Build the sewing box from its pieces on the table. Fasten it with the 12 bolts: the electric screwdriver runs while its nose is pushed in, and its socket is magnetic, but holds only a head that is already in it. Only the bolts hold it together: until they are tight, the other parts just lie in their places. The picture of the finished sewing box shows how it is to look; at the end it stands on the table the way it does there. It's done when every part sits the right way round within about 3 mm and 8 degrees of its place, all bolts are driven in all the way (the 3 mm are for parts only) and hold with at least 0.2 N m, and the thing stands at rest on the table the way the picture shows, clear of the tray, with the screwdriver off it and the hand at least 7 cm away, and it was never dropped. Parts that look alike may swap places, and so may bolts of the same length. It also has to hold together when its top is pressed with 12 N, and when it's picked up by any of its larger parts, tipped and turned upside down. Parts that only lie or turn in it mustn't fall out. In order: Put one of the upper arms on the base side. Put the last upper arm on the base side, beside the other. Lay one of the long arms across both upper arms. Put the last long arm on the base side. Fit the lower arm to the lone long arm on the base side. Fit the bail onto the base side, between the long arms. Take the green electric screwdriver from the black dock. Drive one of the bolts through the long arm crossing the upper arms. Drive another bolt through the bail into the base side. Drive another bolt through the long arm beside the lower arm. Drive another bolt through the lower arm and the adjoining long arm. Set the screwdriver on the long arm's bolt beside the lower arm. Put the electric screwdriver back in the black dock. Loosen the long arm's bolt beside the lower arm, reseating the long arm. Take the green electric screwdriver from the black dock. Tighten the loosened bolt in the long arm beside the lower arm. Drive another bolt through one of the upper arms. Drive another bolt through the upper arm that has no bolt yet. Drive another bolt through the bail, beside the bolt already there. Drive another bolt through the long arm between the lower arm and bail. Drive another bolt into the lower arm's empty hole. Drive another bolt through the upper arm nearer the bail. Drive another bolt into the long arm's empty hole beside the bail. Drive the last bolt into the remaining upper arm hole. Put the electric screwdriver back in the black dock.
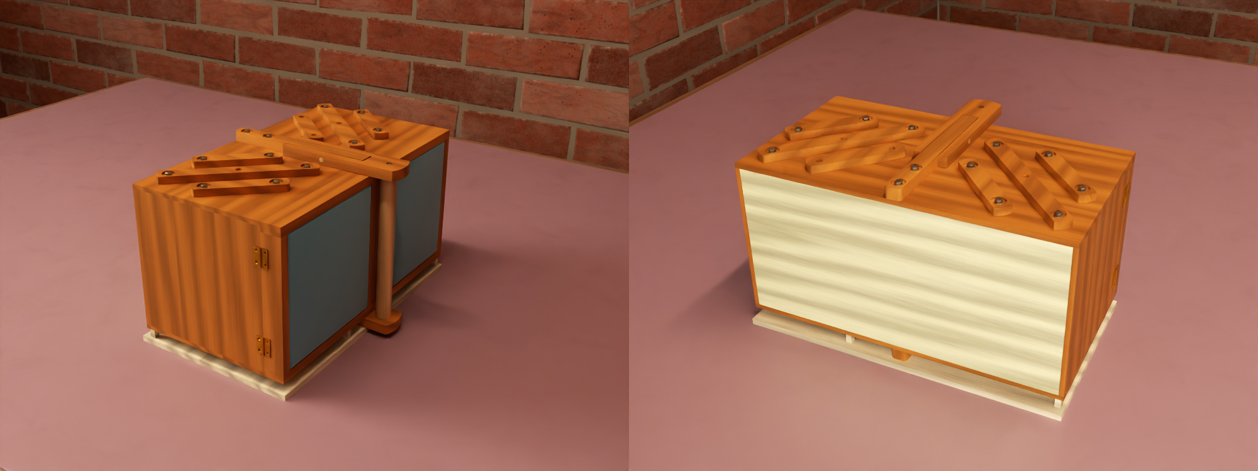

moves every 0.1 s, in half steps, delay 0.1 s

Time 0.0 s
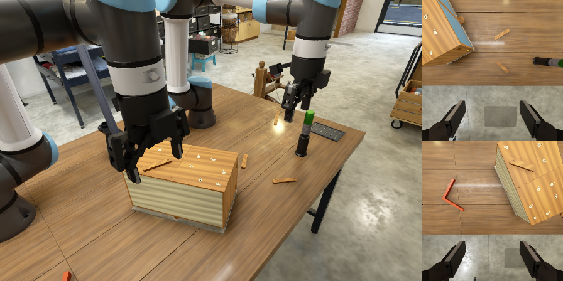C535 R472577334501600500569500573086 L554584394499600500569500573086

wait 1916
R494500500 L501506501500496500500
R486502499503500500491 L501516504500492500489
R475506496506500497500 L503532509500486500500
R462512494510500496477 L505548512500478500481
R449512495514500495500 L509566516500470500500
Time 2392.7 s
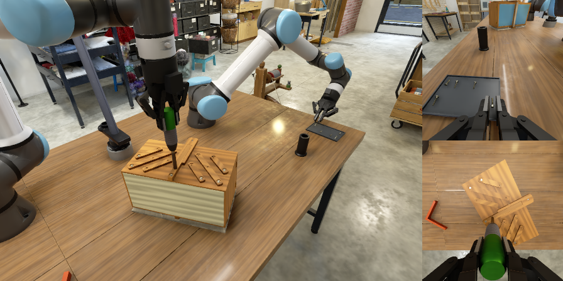C535 R470577375501600500569499572031 L623651505444552435424500565010

L499506496500500500500
L502504496500504500500
L503502497500508500500
L502502496500510500500
L502500496500510500500
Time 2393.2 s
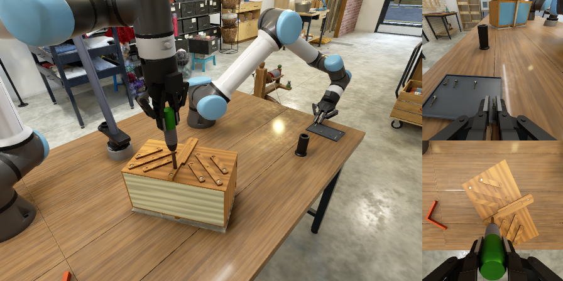C535 R470577375501600500569499572031 L623653504443552436425500567010

L503500497500510500500
L500502497500510500500
L500504497500508500500
L500506500
L501506501
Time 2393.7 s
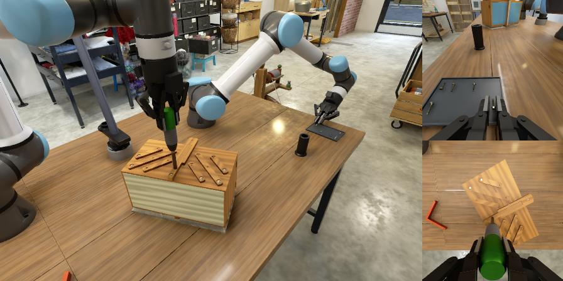C535 R470577375501600500569499572031 L623653503438552442432500573010

R500508500 L500504500
hold
L500502500500500500490
hold
hold
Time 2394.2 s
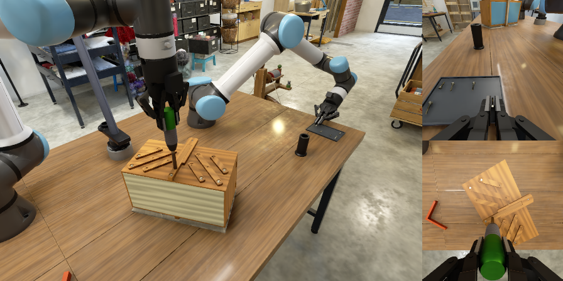C535 R470577375501600500569499572031 L623654503438552442432500573006

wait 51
L500498500
L499490499
R500506500 L496478496500502497500
R499500499 L488468492497508494500
R499494499 L476462486495514491500
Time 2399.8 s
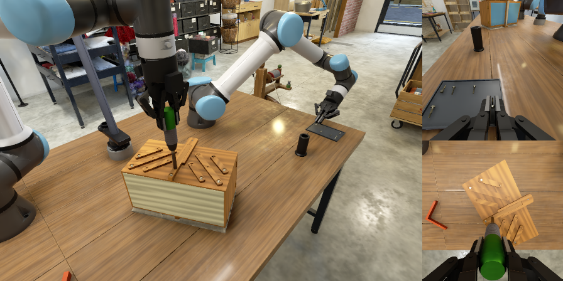C535 R470577375501600500569499572031 L622651502438553442433502574006

R499486499 L464460476491520487500
R497472497 L450460464487528482500
R496460490 L439464455484536477500
R491460478 L432466454483540475500
R484466463 L428464452480542475500
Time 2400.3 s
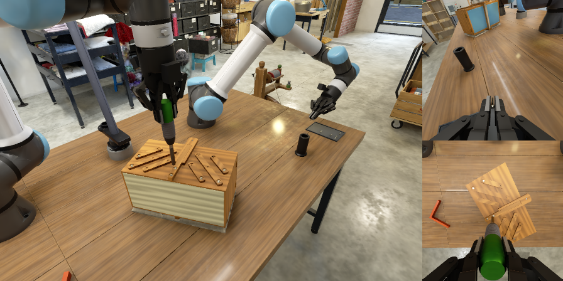C535 R469570374501600500569500572031 L609640493434557452455521587006

R475472447 L428464452480542475500
R468480437 L430466451481540477500
R463484425 L428464449480542478500
R462488421 L430464451477542478500
R461490419 L427462450475544479500
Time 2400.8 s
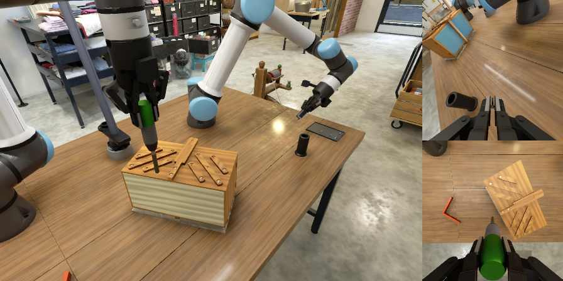C535 R460564355501600500569499572031 L587630479431565468503547588006

R463492422499500501500 L427464450477544481500
R469494434 L430464451478544482500
R475494450 L431464449477544484500
R484496468 L431464449477544484500
R491498481 L430464448477544484500
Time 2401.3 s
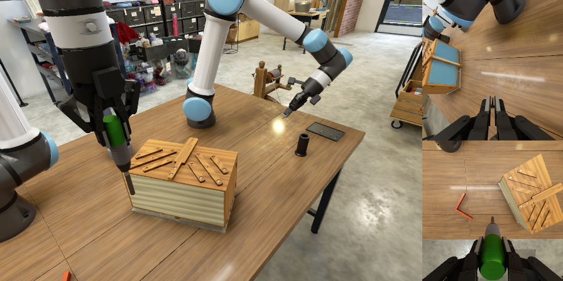C535 R452563339501600500569499572031 L569621466432571480543560568006

L428464449475546485500
L427468450475546488500
L427468450475544488500
L426464449475546488500
R500498500 L427462448475546488500
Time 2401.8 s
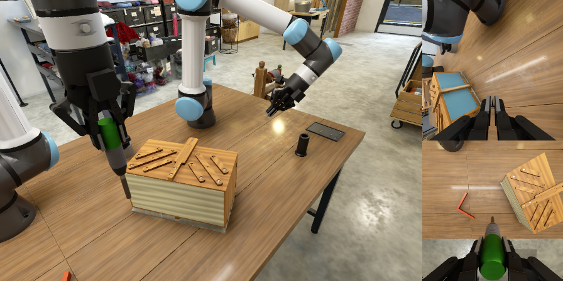C535 R452563338500600500569500572031 L549612452437577492573563527006

L428464449475546491500
L430466451475546491500
L430466451473546492500
L430462448475548493500
L428462446475548493500
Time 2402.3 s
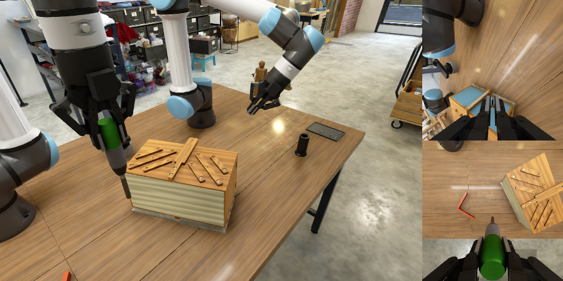C535 R452563338500600500569500572031 L529602438443582500580555476006

L428468446475548493500
L428476449476548495500
L427482448476548495500
L427486448475548496500
L426494446475548496500
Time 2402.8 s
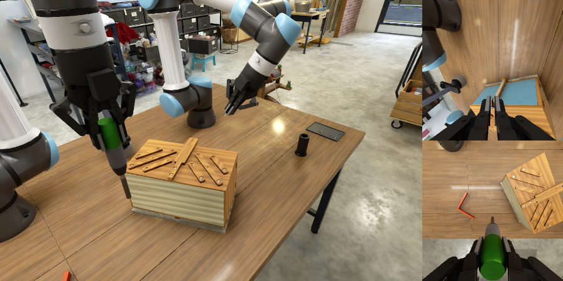C535 R452563338500600500569500572031 L508595424450587507560540431006

L426502446476548498500
L426506446476550498500
L424508445476550498500
L423512446476548498500
L424516448476548498500
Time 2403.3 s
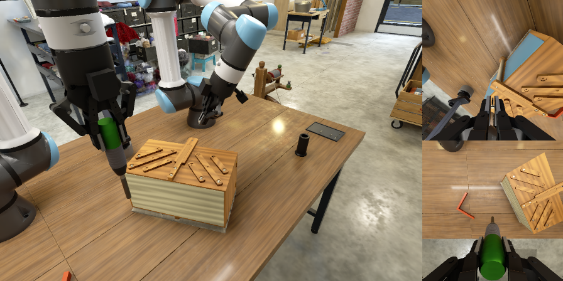C535 R452563338500600500569500572031 L485596408458590510515518403006

L431520449477546499500
L438524454479542501500
L452530463484532501500
L467532473489522500500
L481532485492512500500
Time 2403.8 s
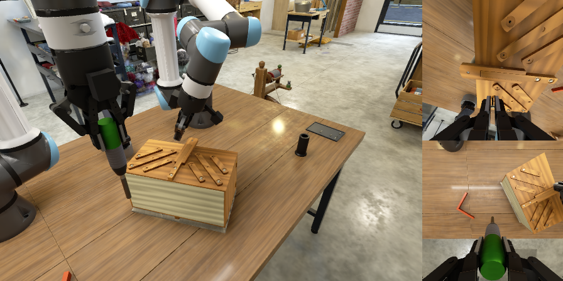C535 R452563338501600500569500572031 L470602397462592510481503402006

L492528494496506501500
L500520497
L501512499
hold
hold
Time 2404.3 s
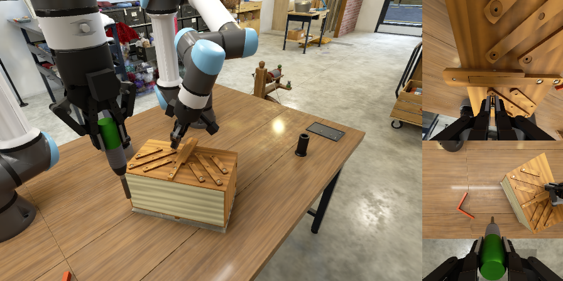C535 R452563338501600500569500572031 L468608396462592509476500403006

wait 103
L500502500
L500506500
L500508500
L500508500
L500506500
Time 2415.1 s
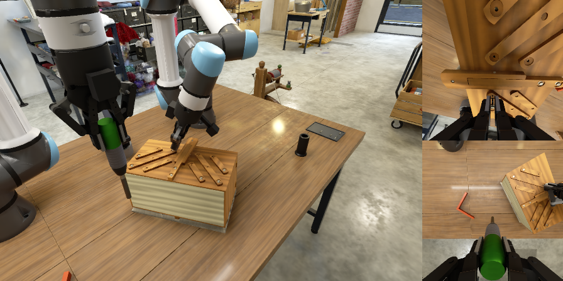C535 R452563338501600500569500572031 L468609396462592509476500403006

L500504500
L500504500
L500504500
L500504500
L500502500499500499500
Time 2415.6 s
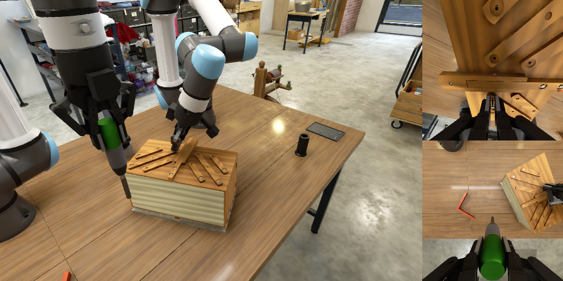C535 R452563338501600500569500572031 L468610396462592509477500403006

L500502500
hold
hold
hold
hold
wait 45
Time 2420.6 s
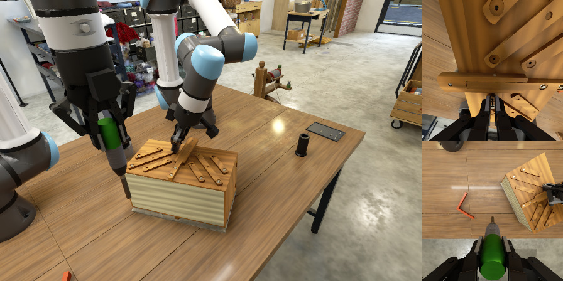C535 R452563338501600500569500572031 L468610396462592509477500403006

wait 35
L500502500
hold
hold
L500500500500500500514
R501498504 L500500500500500500504
R504498513
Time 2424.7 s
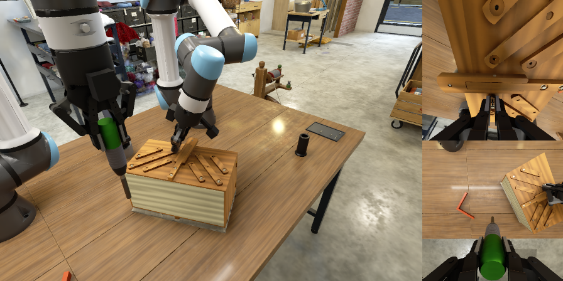C535 R452563338501600500569500572031 L468611396463592509477500403020

R506498524
R510500537
R515500554
R519500570
R521500579
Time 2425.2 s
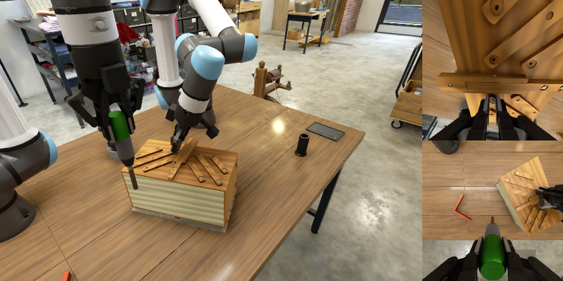C535 R454563346500600500569500572031 L468611396463592509477500403010

R522502583 L501498499
R521502584 L503490500
R521502584 L506480503
R521502584 L513474505501498499500
R519506583 L524472508500496497500
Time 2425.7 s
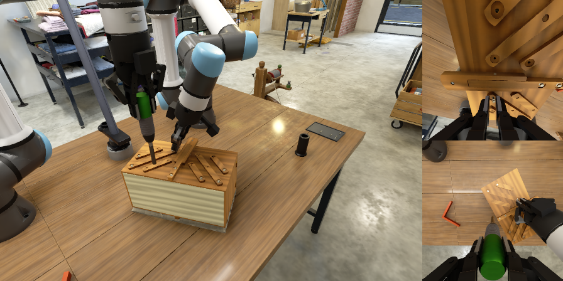C535 R461564371500600499569500572031 L469608396463592509477500403010

R520508580 L539474518500494494500
R518512576 L551478529503492492500
R516518564 L562488535505490490500
R514520550 L573496541505488487500
R509520533 L580500546503488486500
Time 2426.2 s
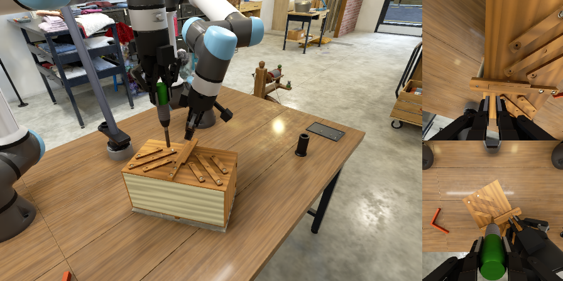C535 R465567390500600499569500572031 L481603402468594508483502401010

R504520519 L583502548503488486500
R503514509 L582500550506486486500
R500510503 L579498550506486486500
L580500551505488485500
L580506548505488485500
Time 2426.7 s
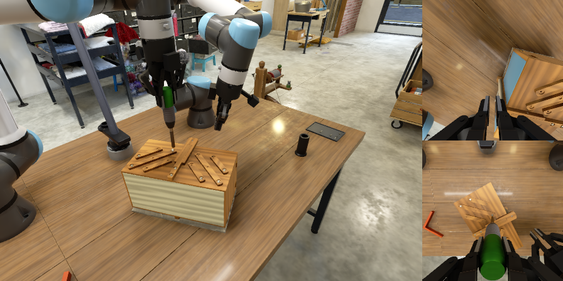C535 R467572395500600500569500572031 L503602415478597507497507400010

R501498499 L582512547505486485500
L579518547505486485500
L576524547505488485500
L575526548506488483500
L575526545506488483500
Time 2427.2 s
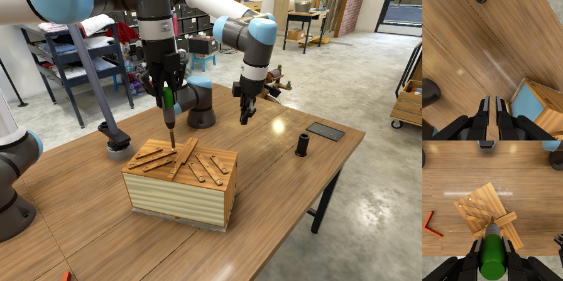C535 R467572395501600500569500572031 L527607430491599509512510401010

L573528544505486485500
L573530544503486483500
L575530545503488483500
L578530545505488485500
L578528545505486485500
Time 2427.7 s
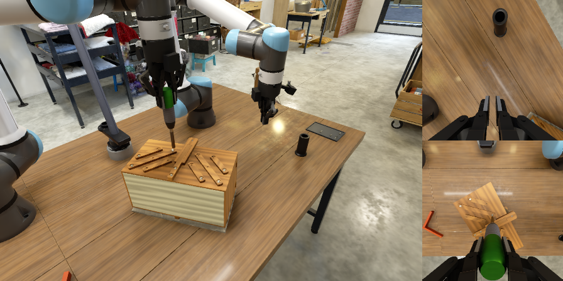C535 R467572395501600500569500572031 L545614441502599512524511404010

L576528547505486485500
L575528545503488483500
L576530544503488483500
L576528544505486485500
L578528545505486485500
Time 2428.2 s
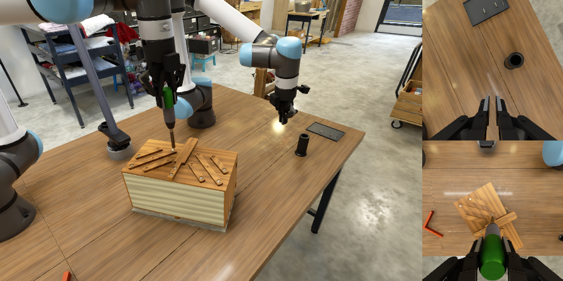C535 R467572395501600500569500572031 L566622453513598516538511408010

L579530547505488485500
L577530548503488483500
L577530548503486483500
L579528547505486485500
L579530547505488485500
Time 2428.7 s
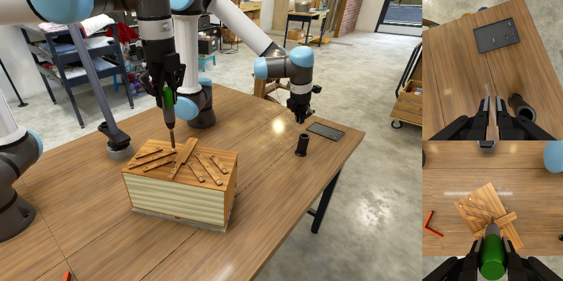C535 R467572395501600500569500572031 L590630468523595523552508415010

L577530548505488485500
L577528548505486485500
L575528545503486483500
L570530544503488483500
L561534536503490486500
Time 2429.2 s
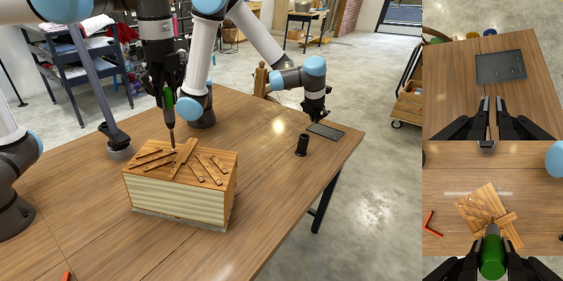C535 R467572395501600500569500572031 L609637479531590529562504422010

L548538529503492489500
L535538520503496492500
L521536511502498496500
L510528505500498497500
L504520502
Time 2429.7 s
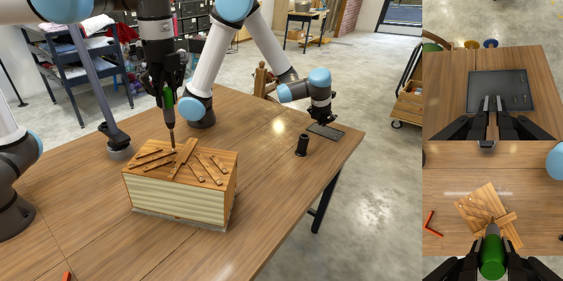C535 R467572395501600500569500572031 L620647487536587533567501426010

L500512500
hold
hold
hold
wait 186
R499502501
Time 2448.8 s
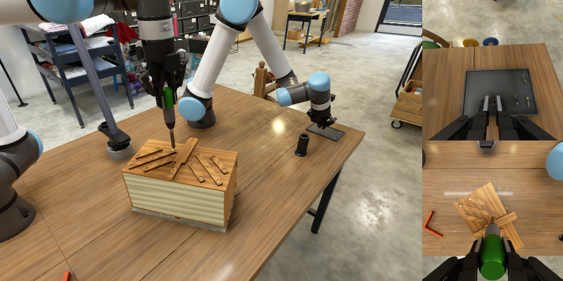C535 R467572395501600500569500572031 L621649487536587533568500426010

R494506503
R493508504
R494508503
R497506503
R499504501
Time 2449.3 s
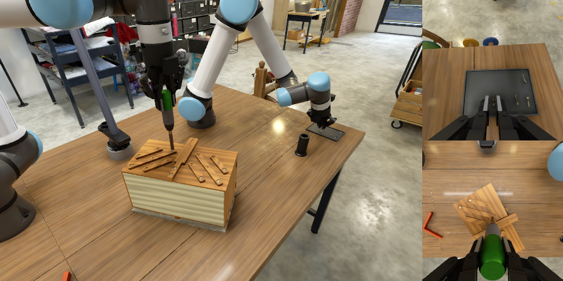C535 R465575396501600500569500572031 L621649487536587533568500426010

hold
R500502500
hold
R499500501
hold
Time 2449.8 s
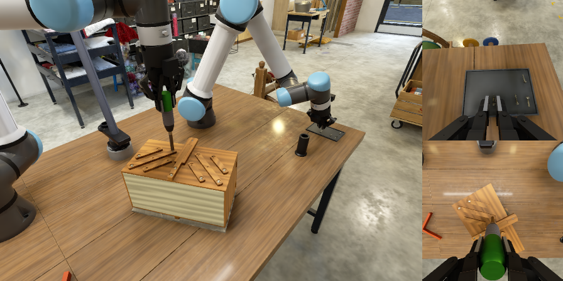C535 R465575396501600501569499572031 L621649487536587533568500426010

R500500500
R500500500
R499498501
hold
R499498501
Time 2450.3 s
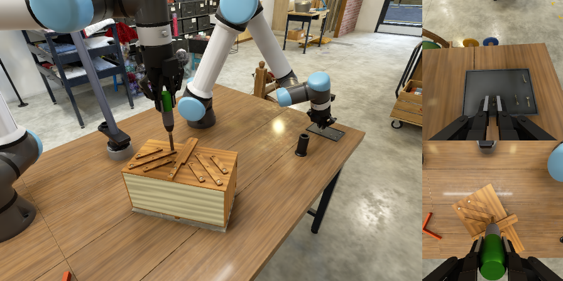C535 R465575396501600500569499572031 L621649487536587533568500426010

R500498503
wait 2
R500498500
hold
R501498499
hold
